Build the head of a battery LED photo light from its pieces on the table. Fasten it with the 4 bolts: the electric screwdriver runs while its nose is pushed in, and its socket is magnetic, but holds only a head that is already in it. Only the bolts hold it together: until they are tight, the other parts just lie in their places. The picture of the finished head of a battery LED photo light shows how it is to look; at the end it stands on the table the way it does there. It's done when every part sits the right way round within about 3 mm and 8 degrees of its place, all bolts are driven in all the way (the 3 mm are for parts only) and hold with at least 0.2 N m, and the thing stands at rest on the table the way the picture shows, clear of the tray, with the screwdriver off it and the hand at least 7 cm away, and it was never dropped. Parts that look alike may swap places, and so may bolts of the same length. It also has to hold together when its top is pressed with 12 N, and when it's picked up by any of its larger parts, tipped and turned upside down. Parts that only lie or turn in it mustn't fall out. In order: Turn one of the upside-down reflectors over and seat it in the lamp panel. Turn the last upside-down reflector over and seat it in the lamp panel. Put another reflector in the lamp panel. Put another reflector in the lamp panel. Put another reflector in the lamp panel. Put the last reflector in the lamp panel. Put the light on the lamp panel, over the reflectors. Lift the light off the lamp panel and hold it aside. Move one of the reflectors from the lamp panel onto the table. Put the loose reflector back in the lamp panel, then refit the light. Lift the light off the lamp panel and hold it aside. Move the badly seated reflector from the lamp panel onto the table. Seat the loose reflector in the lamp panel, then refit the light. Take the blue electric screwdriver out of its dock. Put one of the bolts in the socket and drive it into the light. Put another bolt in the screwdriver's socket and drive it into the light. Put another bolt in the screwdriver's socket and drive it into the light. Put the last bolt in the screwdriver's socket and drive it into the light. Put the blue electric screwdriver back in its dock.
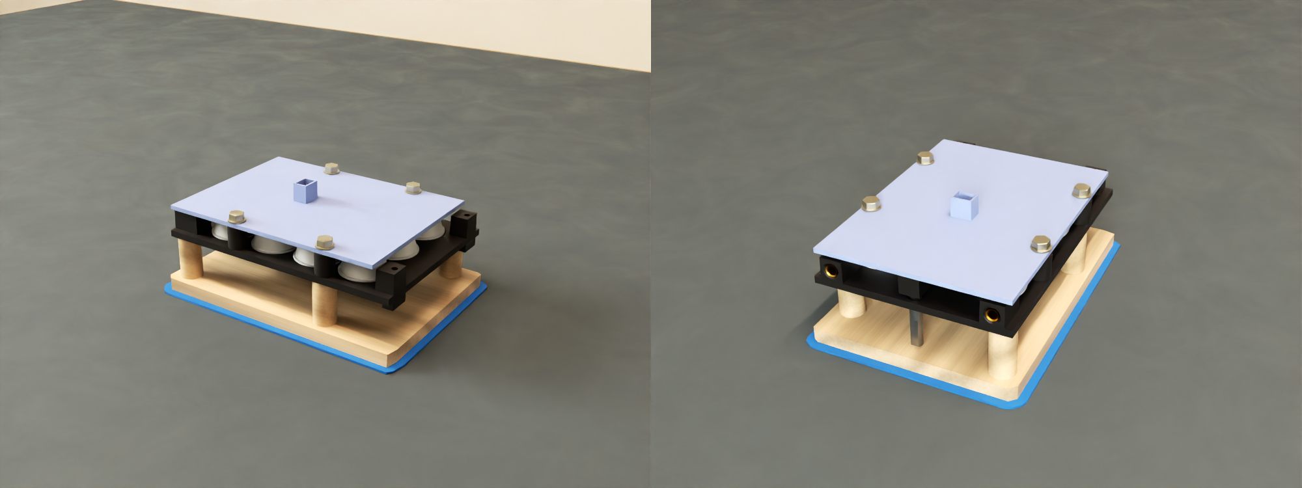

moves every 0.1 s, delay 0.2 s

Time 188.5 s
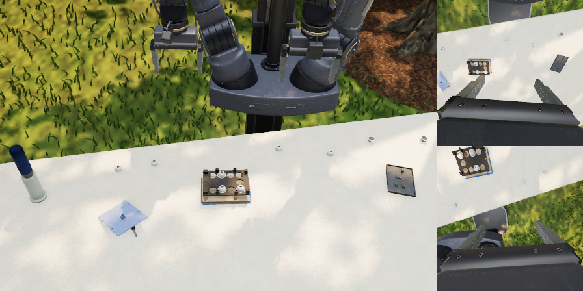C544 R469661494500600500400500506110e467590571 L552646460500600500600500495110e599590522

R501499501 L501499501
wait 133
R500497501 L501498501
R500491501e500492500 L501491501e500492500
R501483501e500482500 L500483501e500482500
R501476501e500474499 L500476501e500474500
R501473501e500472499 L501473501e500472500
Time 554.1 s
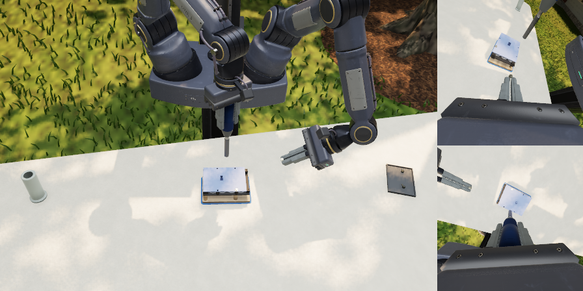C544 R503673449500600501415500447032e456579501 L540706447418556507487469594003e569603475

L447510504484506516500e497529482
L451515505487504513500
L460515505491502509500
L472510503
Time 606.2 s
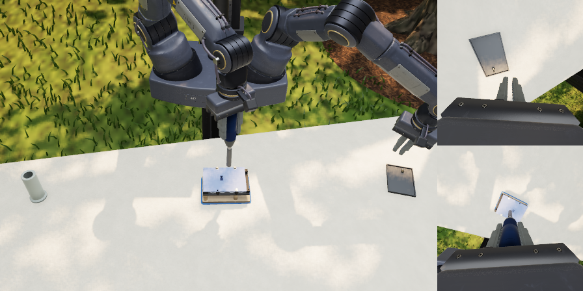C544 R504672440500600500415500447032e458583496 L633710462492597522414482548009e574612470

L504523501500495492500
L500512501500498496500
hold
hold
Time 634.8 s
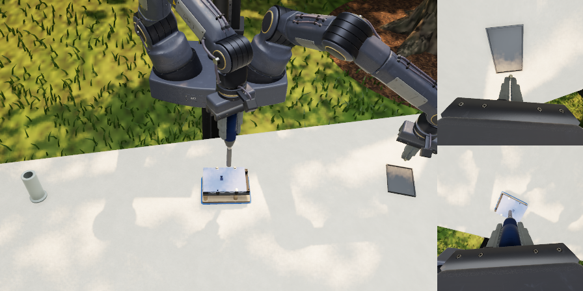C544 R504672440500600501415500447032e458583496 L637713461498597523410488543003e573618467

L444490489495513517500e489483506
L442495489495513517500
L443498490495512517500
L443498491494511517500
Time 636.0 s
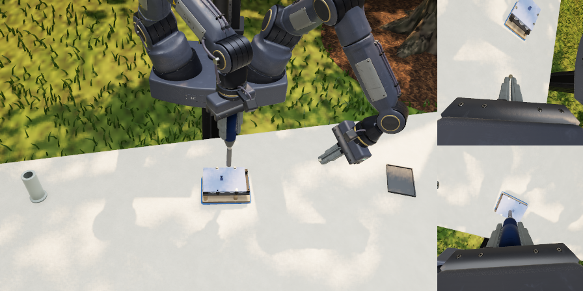C544 R504672440500600501415500447032e458583495 L567706447440579513470463588003e565600475

L442496491488508516500
L442496490487508515500e496506494
L442496489487507515500
L443501491487507515500
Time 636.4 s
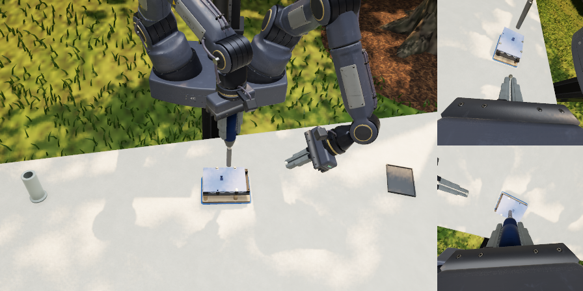C544 R504672440500600500415500447032e458583496 L542705443426566510489474596003e563600475

L446508495486506515500
L450513498487505513500e495523485
L453516501490503510500
L462513502494502506500
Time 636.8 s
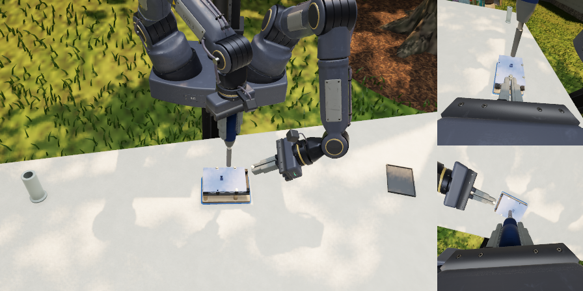C544 R504672440500600500415500447032e458583495 L518707439414550507503492600003e562606470

L476507502
L488502502
hold
hold
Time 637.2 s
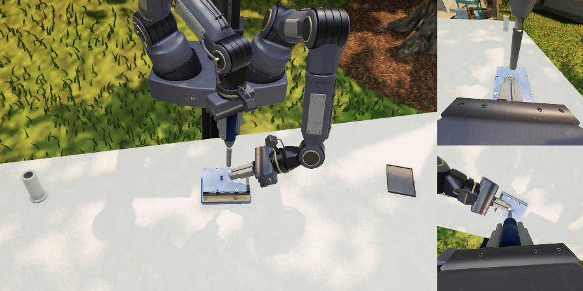C544 R504672440500600501415500447032e458583495 L504711439410544506506500600003e559613466

hold
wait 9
R499499501
R499503501
R499508500
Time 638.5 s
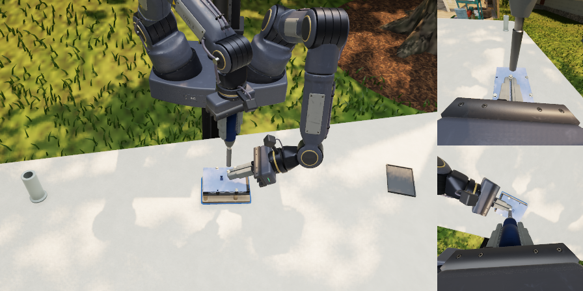C544 R504672440500600500415500447032e458583495 L504711439410544506506500600003e558613466

R499509501
R499507502
R499505502
R499503502
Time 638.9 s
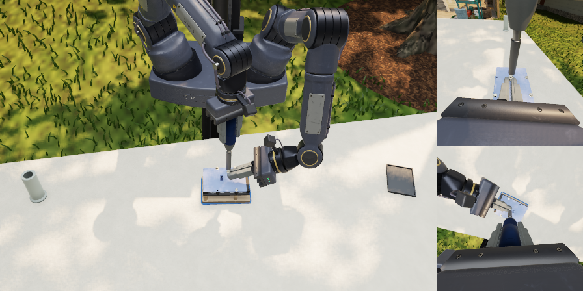C544 R504676440500600501415500447032e459584495 L504711439410544506506500600003e558613466

R499501501
hold
hold
hold
hold
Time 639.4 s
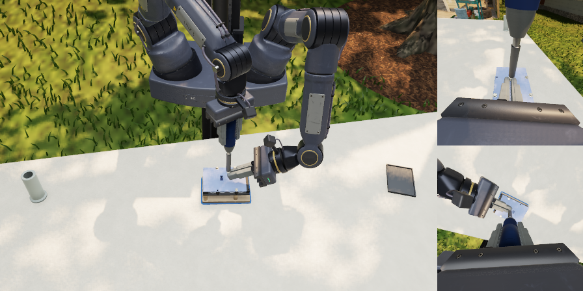C544 R504677440500600501415500447032e459585494 L504711439410544506506500600003e558613466

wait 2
R500499501
R500499498
R500500498
R501500503
R501500507
R497500505
R494500500
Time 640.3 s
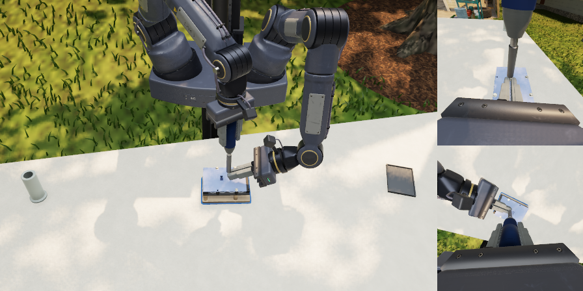C544 R504678439500600500415500448032e459585494 L504711439411544506506500600003e558613466

R499500497
R504500498
R503500504
R499500507
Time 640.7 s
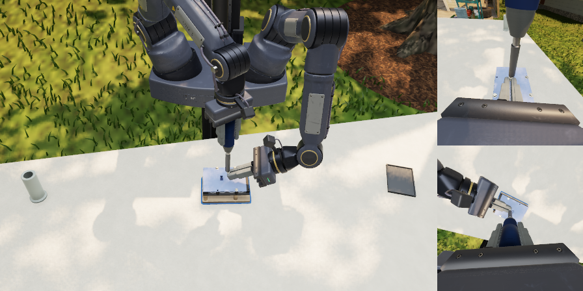C544 R503678439500600501415501448032e459585494 L504711439411544506506500600003e558613466

R496500502
R496500498
R499501499
R501501502500503501500
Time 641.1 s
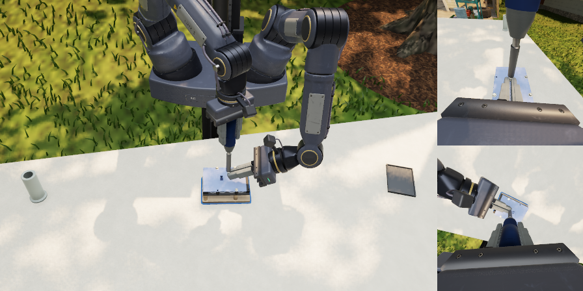C544 R504678440500600499415500447032e459584495 L504711439411544506506500600003e558613466

R501500503500514501500
R500500503500524500500
R500500502500528500500
R500500502500529500500
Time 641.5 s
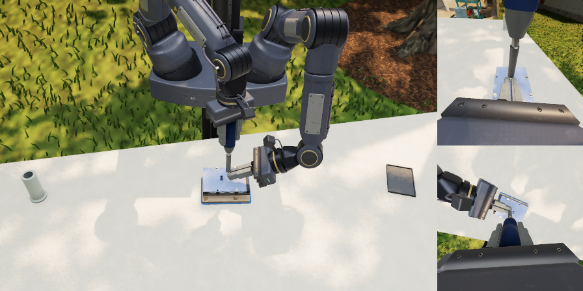C544 R504678439500600500411500455032e460585494 L504711439411545506506500600003e558613466

R500499502501528500500
R500500501501528499500
R500500502500528499500
R500500502500527500500
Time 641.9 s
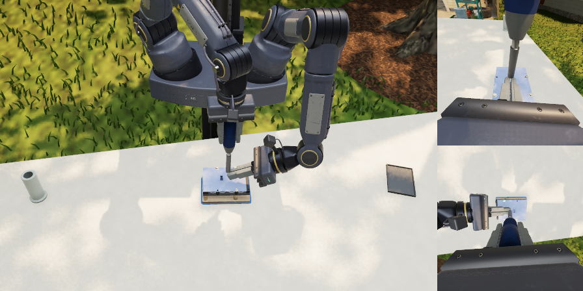C544 R504678440499600500400499495032e463584496 L504711439411544506506500600002e558613466

R500500502501527500500
R499500501501529500500
R499500501500529500500
R499500502500524500500
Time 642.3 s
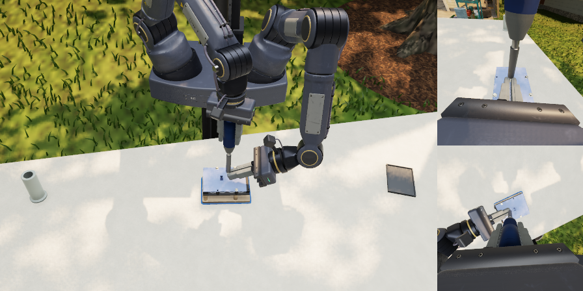C544 R504678440499600500406500535032e466583498 L504711439411544506506500600003e558613466

R499500502500514499500
hold
hold
hold
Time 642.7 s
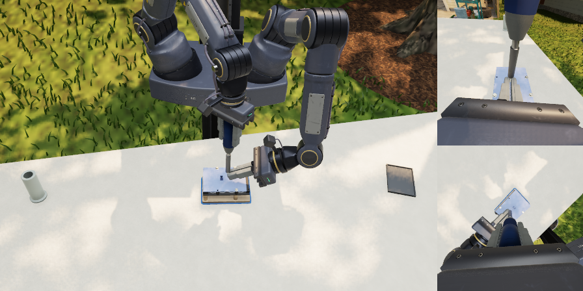C544 R504678440499600499424500565032e469583500 L504711439411544506506500600003e558613466

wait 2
R500500501501500500500
L499499500500500500514
L499499500500500500506
R500499502
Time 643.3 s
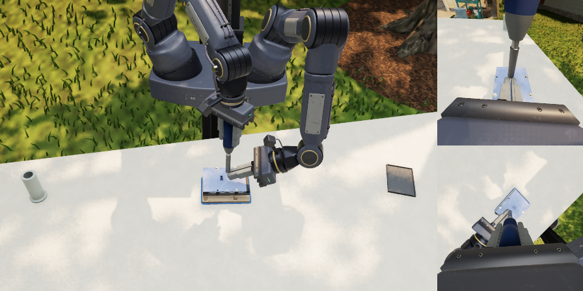C544 R504678439499600500424499565032e469583500 L504711439411544506506500600003e558613466

hold
hold
hold
R499496501
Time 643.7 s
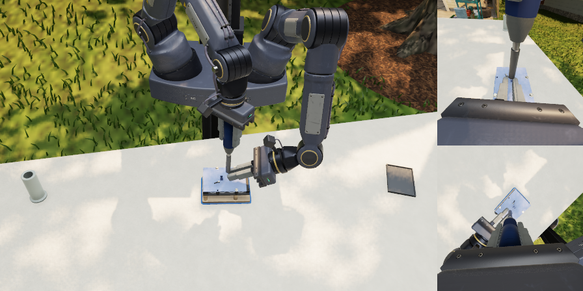C544 R504679439499600500424499565032e469583499 L504711439411544506506500600007e558613466

R500490501
R500484501
R498481500
R493482495
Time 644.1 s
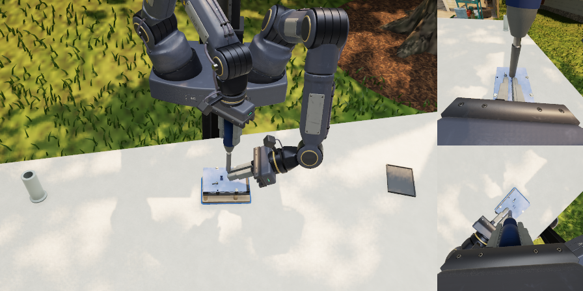C544 R504676440500600500424499565032e469583500 L504711439411544506506500600007e558613466

R486489486
R481500480500500499500
R482512481
R487518486
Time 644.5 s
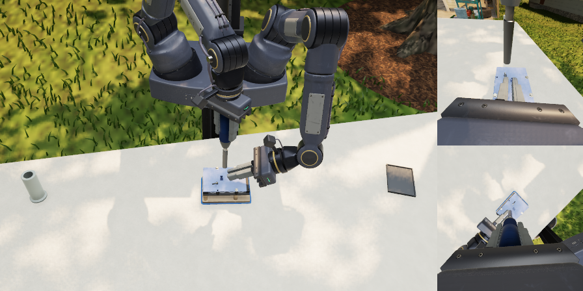C544 R500671435500600500424499565032e467582500 L504711439411544506506500600007e558613466

R493518493
R497514499
hold
hold
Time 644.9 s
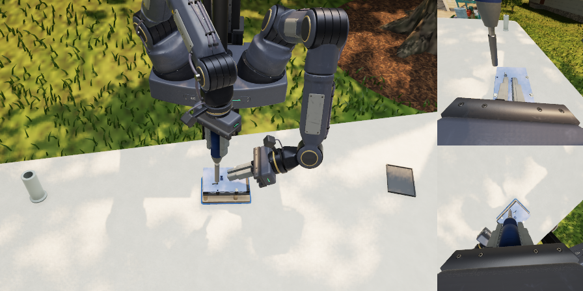C544 R496678430500600501424500565032e466586495 L504711439411544506506500600007e558613466

R500498501
hold
hold
hold
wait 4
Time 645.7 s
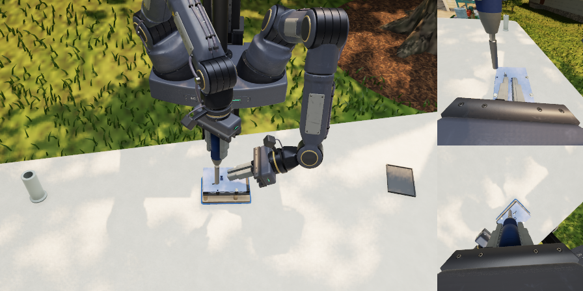C544 R496680430500600500424500565032e466586494 L504711439411544506506500600007e558613466

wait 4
R500502502
R501508503
R501511504
R500510503
R500506501
R500503501
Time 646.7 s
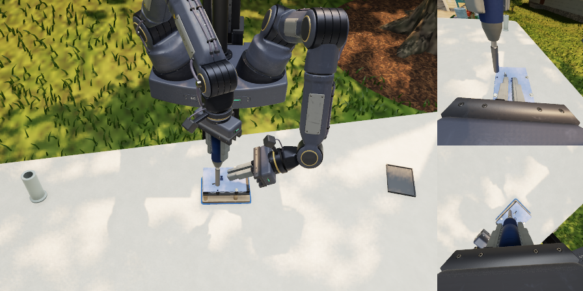C544 R496683431500600500424500565032e467587493 L504711439411544506506500600007e558613466

hold
hold
hold
hold
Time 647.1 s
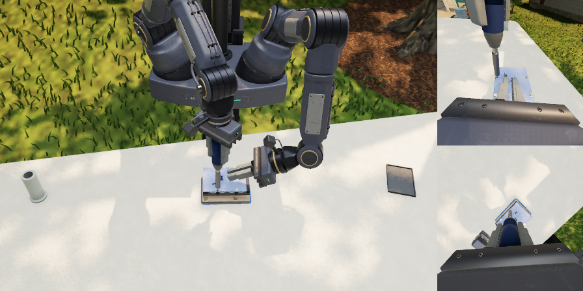C544 R497685431500600500424500565032e467588493 L504711439411544506506500600007e558613466

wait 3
R499499501
R499500501
R500501501
hold
R500500502
R499499503
R498499503
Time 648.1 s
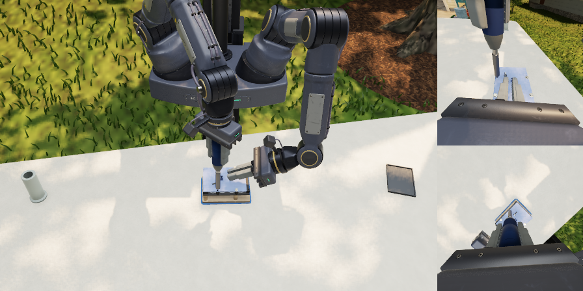C544 R497686431500600500424500565032e467588492 L504711439411544506506500600007e558613466

R497499501
R498500499
R499500498
R501500499
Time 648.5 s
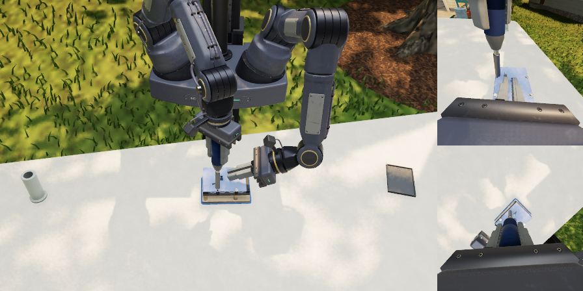C544 R496686431500600500424500565032e467588493 L504711439411544506506500600007e558613466

R502500500
R502500503
R501500504
R499500503
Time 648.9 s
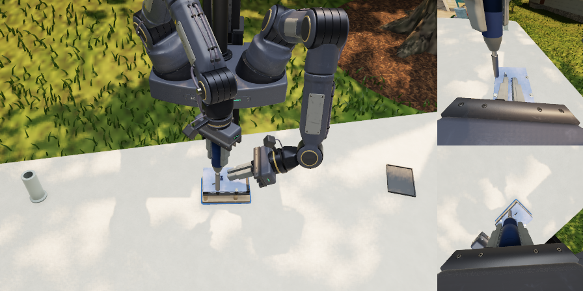C544 R497687430500600501424500565032e468589492 L504711439411544506506500600007e558613466

R497500502
R498500501
R499500500
hold
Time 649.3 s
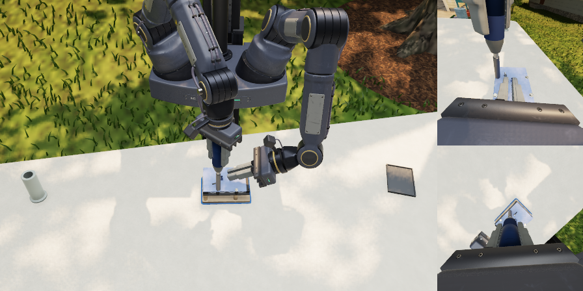C544 R497688431500600500424500565032e468589492 L504711439411544506506500600007e558613466

hold
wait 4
R499500501
R499503501
R499505501
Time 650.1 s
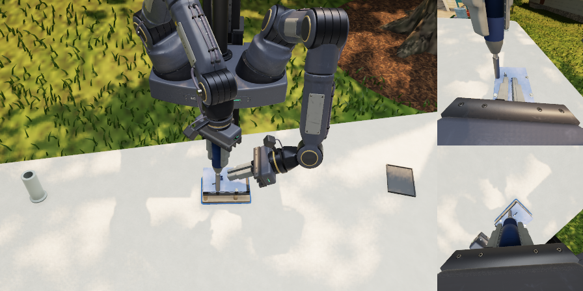C544 R497688431500600500424500565032e468589492 L504711439411544506506500600007e558613466

R500506501
R499505501
hold
hold
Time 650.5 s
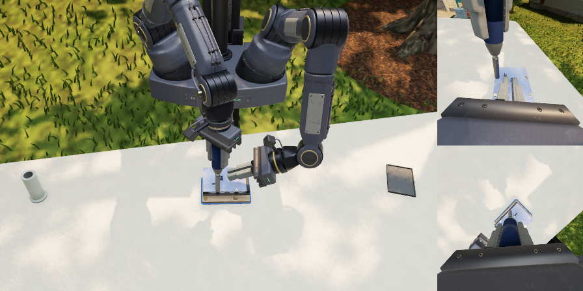C544 R497689431500600500424500565032e468589491 L504711439411544506506500600007e558613466

hold
hold
R500504502
R500505502 L500500501500500501500
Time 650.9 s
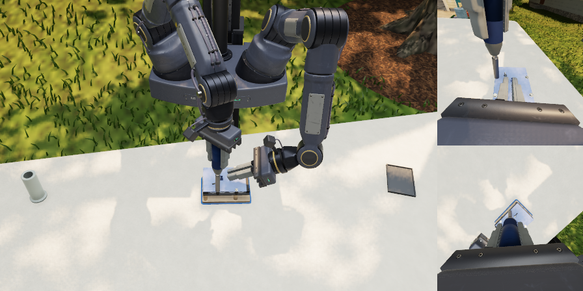C544 R496689431500600500424500565032e468589491 L504711439411544506506500600007e558613466

L500504502500499504500
L499507503500499506500
L499508503500500507500
R499505501 L499507502500500505500
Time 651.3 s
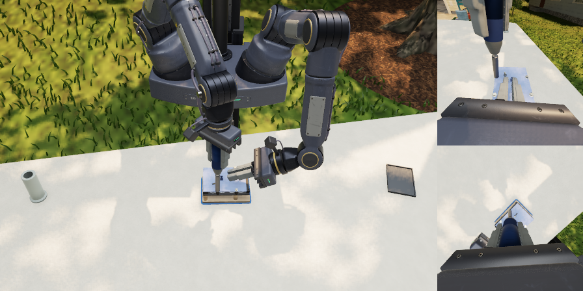C544 R497690431500600500424500565032e468589491 L504713440409541505506500600007e559614465

L499506501500500503500
hold
L500501500
hold
